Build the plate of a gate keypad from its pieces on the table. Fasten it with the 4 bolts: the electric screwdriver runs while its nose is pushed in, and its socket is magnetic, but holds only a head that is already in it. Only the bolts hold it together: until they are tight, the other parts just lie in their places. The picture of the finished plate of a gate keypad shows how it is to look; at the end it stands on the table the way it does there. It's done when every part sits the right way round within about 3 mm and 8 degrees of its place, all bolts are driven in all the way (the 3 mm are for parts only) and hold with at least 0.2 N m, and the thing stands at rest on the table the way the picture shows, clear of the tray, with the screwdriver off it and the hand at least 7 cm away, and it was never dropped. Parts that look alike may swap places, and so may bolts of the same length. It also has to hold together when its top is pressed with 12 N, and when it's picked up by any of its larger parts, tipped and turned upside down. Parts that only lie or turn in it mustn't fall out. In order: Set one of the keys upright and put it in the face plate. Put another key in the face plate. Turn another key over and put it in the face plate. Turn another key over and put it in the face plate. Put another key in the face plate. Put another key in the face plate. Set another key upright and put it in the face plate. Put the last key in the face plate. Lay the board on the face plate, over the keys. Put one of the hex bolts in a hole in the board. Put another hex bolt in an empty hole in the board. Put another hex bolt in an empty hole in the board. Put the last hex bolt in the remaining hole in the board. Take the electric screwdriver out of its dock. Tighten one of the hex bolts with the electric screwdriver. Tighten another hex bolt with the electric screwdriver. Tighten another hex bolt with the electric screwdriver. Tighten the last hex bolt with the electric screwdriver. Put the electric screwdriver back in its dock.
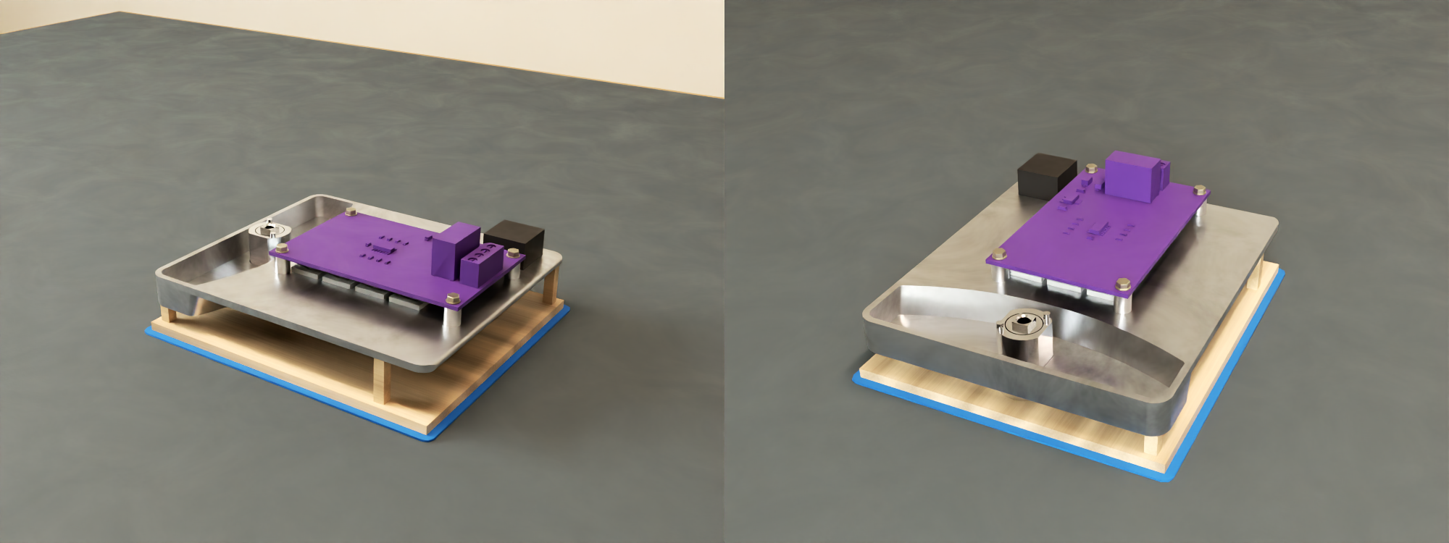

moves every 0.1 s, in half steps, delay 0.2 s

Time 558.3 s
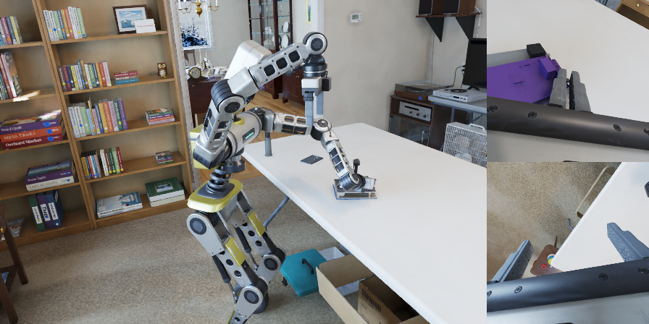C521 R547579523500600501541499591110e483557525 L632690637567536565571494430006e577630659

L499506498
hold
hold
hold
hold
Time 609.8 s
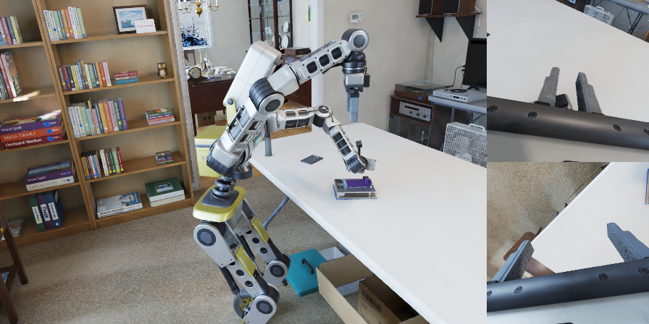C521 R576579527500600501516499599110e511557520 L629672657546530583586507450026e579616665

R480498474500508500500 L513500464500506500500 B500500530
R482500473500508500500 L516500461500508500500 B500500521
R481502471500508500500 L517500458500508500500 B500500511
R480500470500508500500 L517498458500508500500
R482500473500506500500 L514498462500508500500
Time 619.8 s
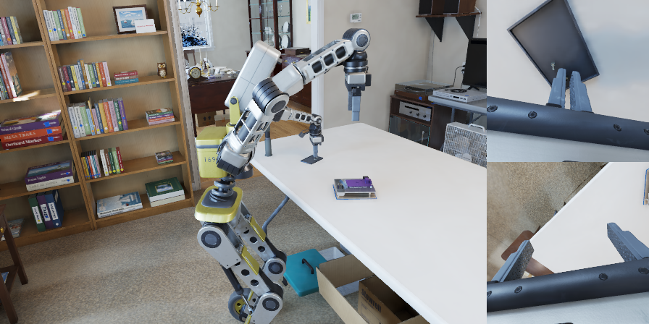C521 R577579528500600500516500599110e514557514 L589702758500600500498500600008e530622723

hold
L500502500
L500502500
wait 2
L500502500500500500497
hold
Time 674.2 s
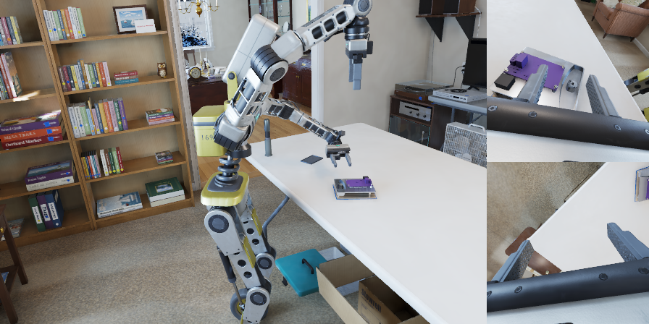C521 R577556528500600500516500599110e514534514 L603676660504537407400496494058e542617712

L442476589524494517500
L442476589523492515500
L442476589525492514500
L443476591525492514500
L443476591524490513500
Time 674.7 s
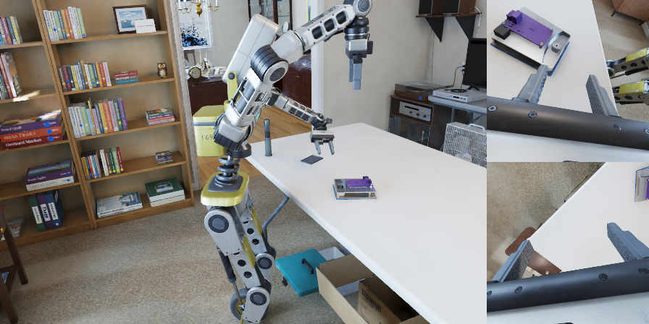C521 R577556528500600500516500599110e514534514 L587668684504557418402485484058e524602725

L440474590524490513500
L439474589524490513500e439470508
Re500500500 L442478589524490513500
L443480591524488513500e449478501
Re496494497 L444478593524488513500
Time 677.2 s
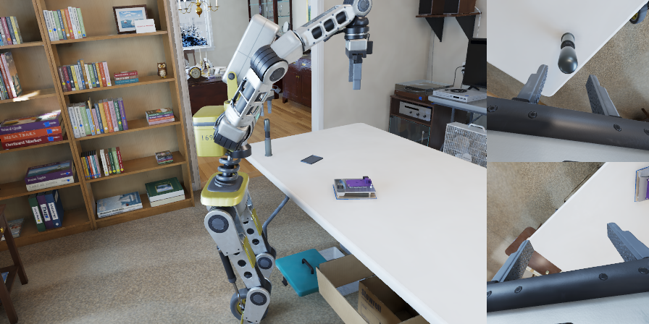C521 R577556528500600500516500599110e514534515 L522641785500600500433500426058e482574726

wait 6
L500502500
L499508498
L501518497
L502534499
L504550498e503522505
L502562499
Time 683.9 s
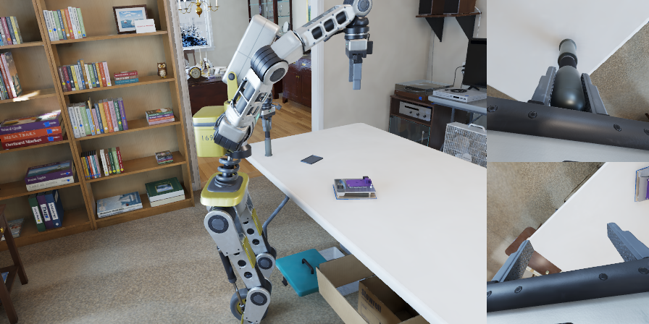C521 R577556528500600500516500599110e514535515 L522665785500600500433500426036e486583728

L500452500
L500436500
L501426497
L501422497e486480494
L502424499
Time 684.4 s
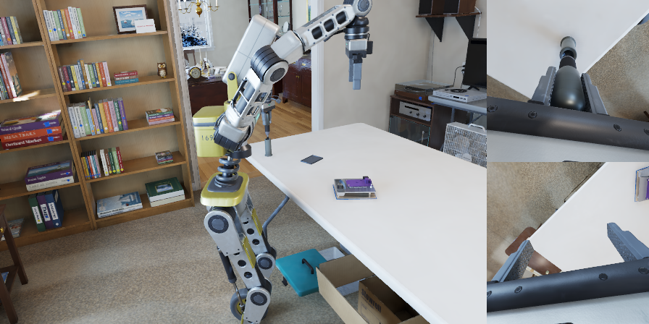C521 R577556528500600500516500599110e514535515 L523653785500600500433500426036e484579727

L508432494500502500500
L517444480500504500500
L532460462500506500500
L547478443500510500500
L560494428499512498500
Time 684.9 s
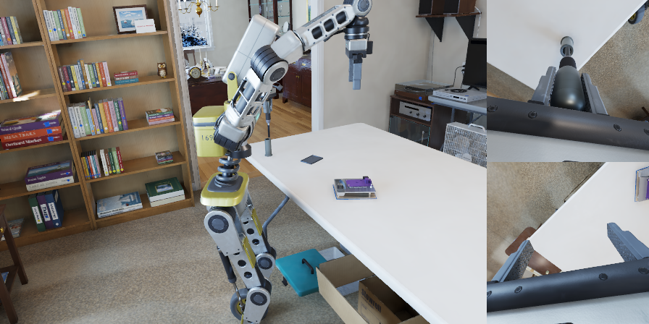C521 R577556528500600500516500599110e514535515 L525636782500600500431500427036e482573725

L567502419499512498500
L567504415498514501500
L565502416498514501500
L566502418499514498500e517506507
L569502419499514498500
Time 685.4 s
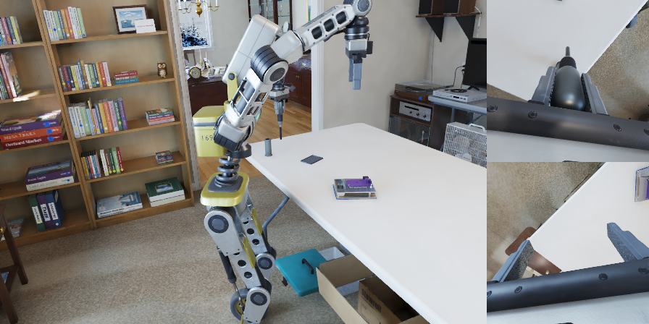C521 R577556528500600500516500599110e514535515 L542635761500600500423500436036e481568724

L570502420500514500500
L569504419500514500500
L571504418499514498500
L569502419499514498500
L569500419500514500500
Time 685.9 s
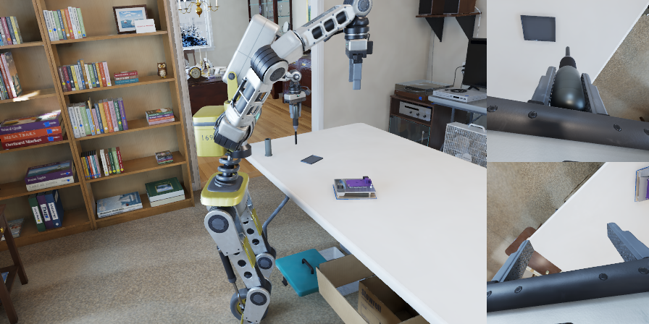C521 R577556528500600500516500599110e514534515 L563636736500600500415500448036e492572727

L567500419500514500500
L568502417500516500500
L570502416500516500500
L570502416499514498500
L571502418499512498500e597592474
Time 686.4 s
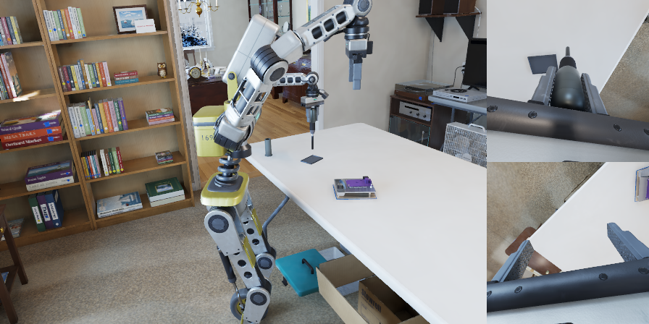C521 R577556528500600500516500599110e514534515 L580637715500600500409500459036e507583729

L569502419500514500500
L570500416500514500500e596552450
L570502416500514500500e589524449
L569502419499514498500e580500449
L568502417499514498500e572488448
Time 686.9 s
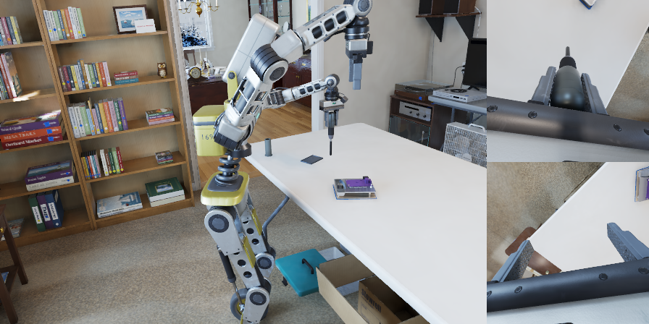C521 R577556528500600500516500599110e514534514 L599638693500600500404500471036e534605720

L567502415499514498500
L568502417500514500500e571494431
L569504419500516500500
L568506421499514498500
L563510424499512498500
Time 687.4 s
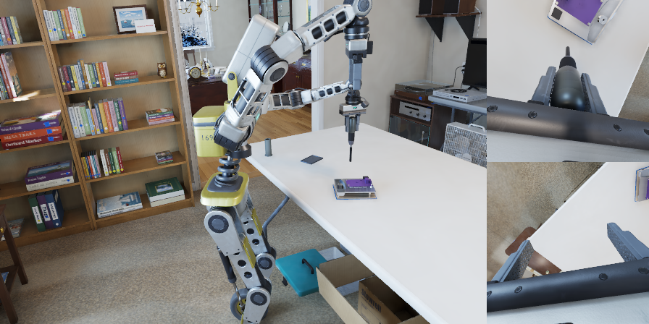C521 R577556528500600500516500599110e514535515 L618639670499600500401499485036e555604704

L553514436499512498500
L539520453499508498500
L522520473499504498500
L510516488
L501510497
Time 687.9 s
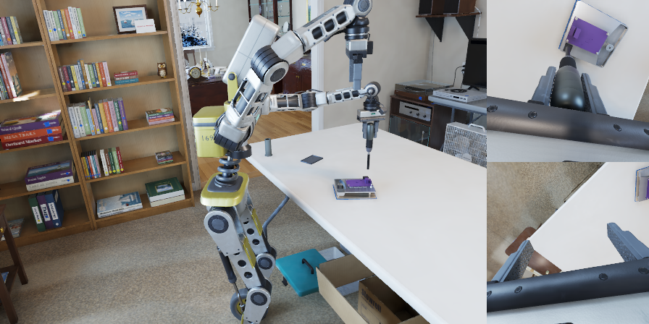C521 R577556528500600500516500599110e514535515 L632643653500600500400500495036e568602683

L500504500
hold
hold
hold
hold
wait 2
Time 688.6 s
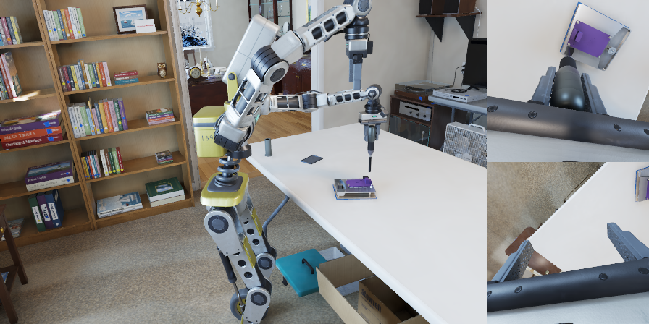C521 R577556528500600500516500599110e514535515 L633645652500600500400500495036e568603681

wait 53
L499502498
L497508495
L496516493
L497526495
L499530498
L500522500
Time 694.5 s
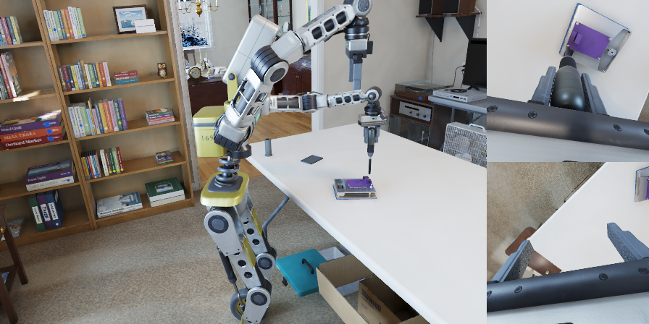C521 R577556528500600500516500599110e514535515 L632648651500600500400500495036e568604681

L500514500
L499508498
L499508498
L499508498
L500510500
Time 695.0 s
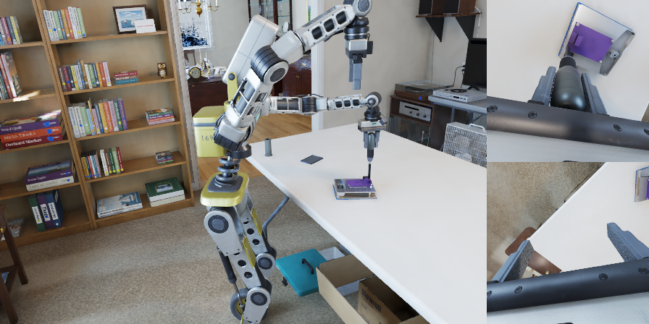C521 R577556528500600500516500599110e514535515 L632653651500600500400500495036e567607681

L500512500
hold
hold
hold
hold
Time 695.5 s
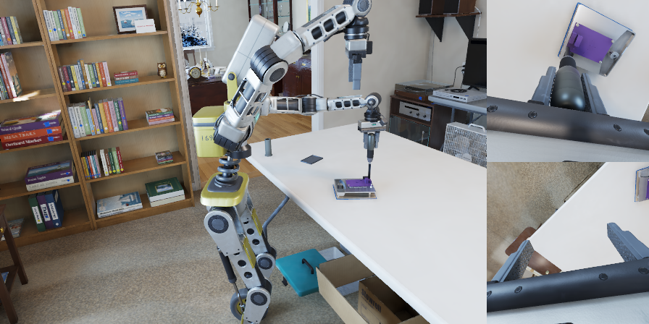C521 R576556528500600500516500599110e514535515 L632654650500600500400500495036e567607681

L503510501
hold
L502510499
hold
L500508500
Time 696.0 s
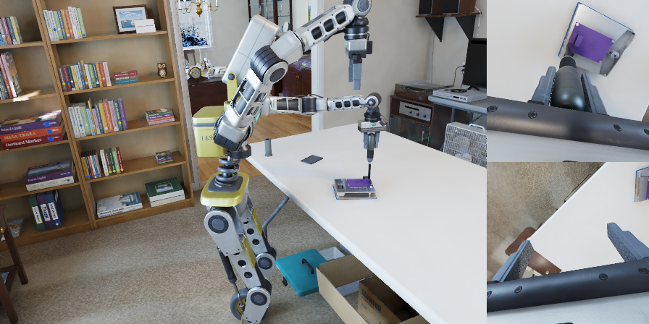C521 R576556528500600500516500599110e514535515 L632654651500600500400500495036e568607681

hold
hold
hold
L500508500
hold
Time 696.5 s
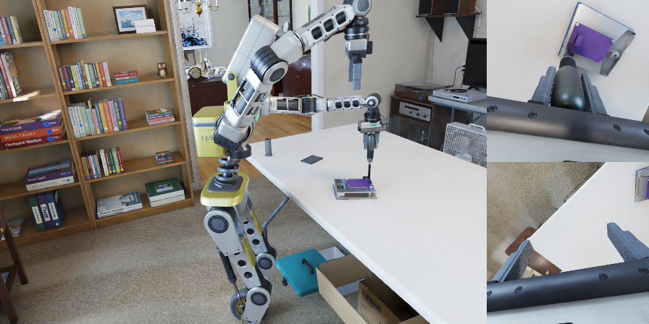C521 R576556528500600500516500599110e514535515 L632654651500600500400500495036e567607681

hold
hold
L500508500
hold
hold
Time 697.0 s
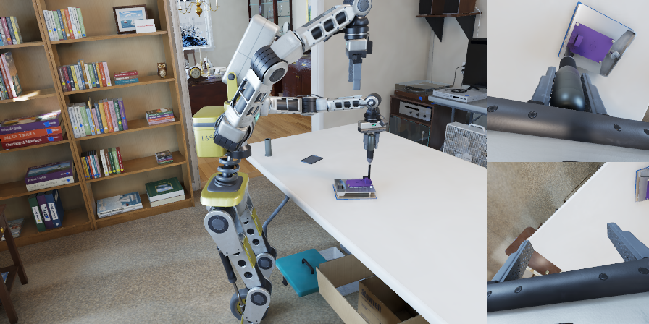C521 R577556528500600500516500599110e514535515 L632655651500600500400500495036e567608681

L500510500
hold
hold
hold
L502508499
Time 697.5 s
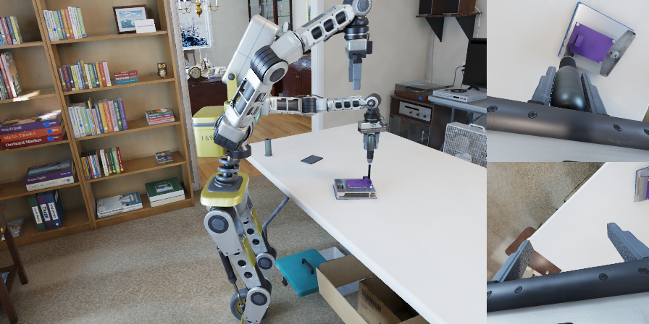C521 R576556528500600500516500599110e514535515 L632655651500600500400500495036e567608681

hold
hold
hold
L500508500
hold
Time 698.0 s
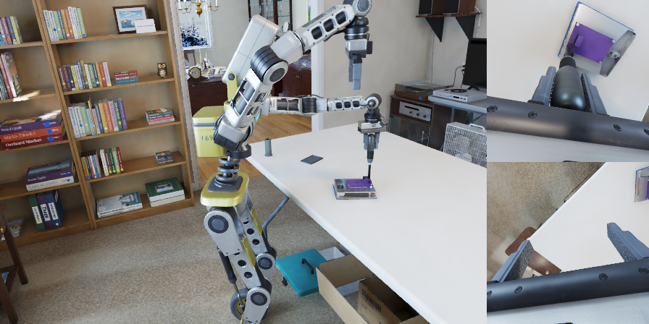C521 R576556528500600500516500599110e514535515 L632655651500600500400500495036e567608681

hold
hold
hold
hold
hold
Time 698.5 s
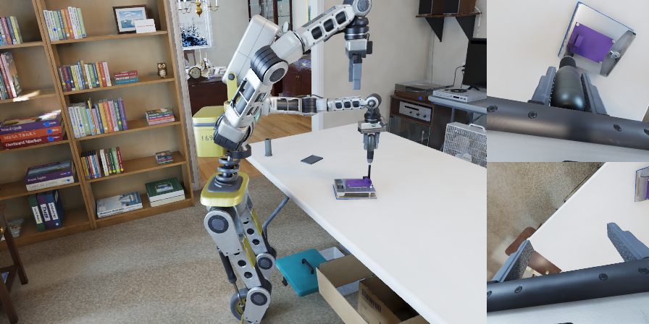C521 R576556528500600500516500599110e514535515 L632655651500600500400500495036e567608681

hold
hold
L501508497
hold
hold
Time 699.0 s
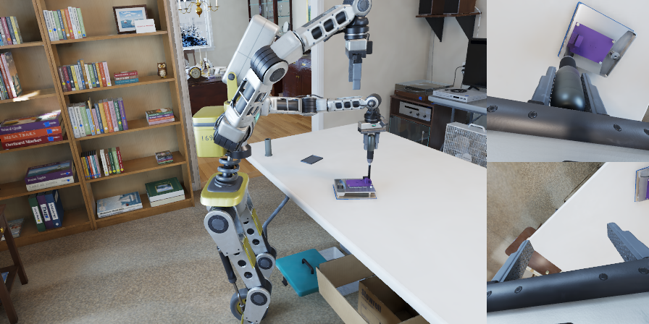C521 R576556528500600500516500599110e514535515 L632655651500600500400500494036e567608681

hold
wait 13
L500508500
hold
hold
hold
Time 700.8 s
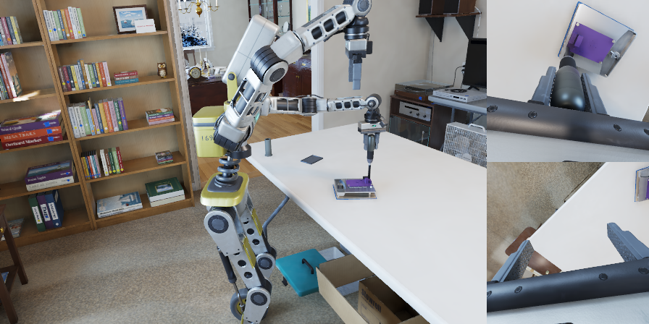C521 R576556528500600500516500599110e514535515 L632655651500600500400500495036e567608681

hold
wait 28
L502504499
L500496500500500500500
L499484498
L499470498
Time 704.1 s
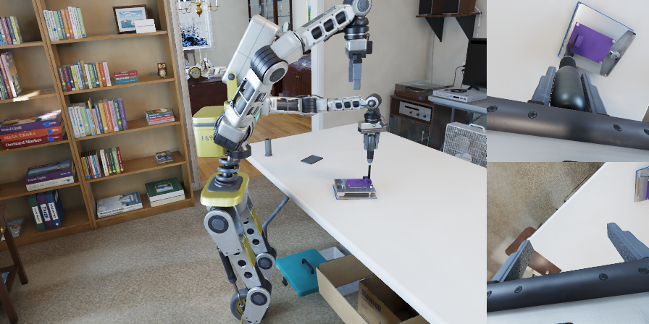C521 R577556528500600500516500599110e514535515 L632655651500600500400500495036e567608681

L500458491
L496464473
L494474452
L490488436
L491504437
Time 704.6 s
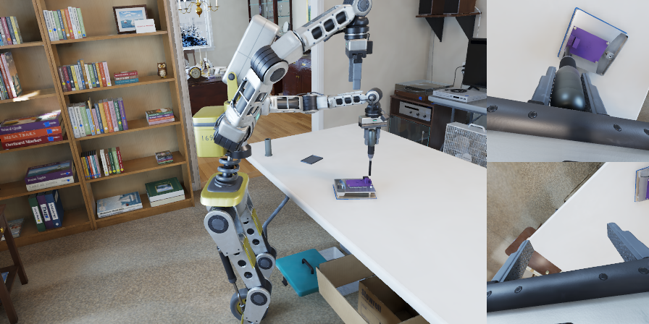C521 R577556528500600500516500599110e514535515 L632648646500600500400500495036e568605680

L497520459
L500528482
L500524496
L500516500
L500510500
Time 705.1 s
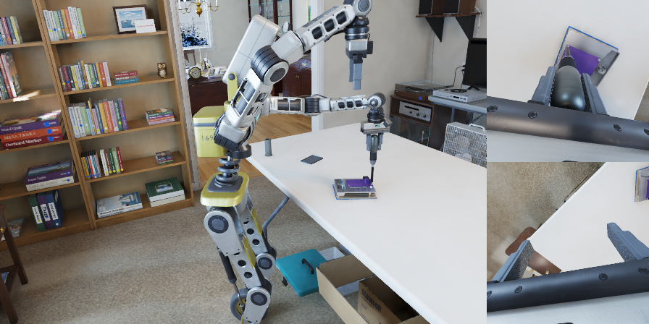C521 R577556528500600500516500599110e514535515 L631652635500600500400500495036e570606673

L500508500
L498508501
L498512501
L500512500
L500512500
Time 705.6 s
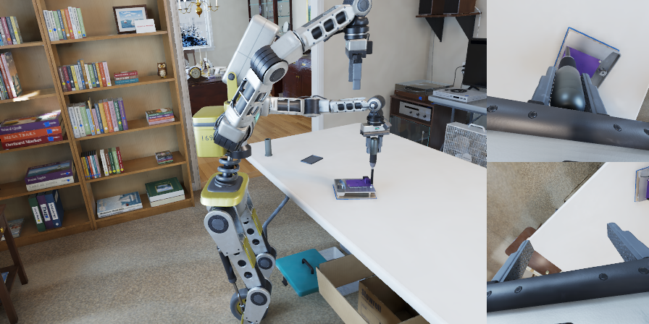C521 R577556528500600500516500599110e514535515 L631654635500600500400500495036e570607673

L500510500500500500500
hold
hold
hold
L500510500
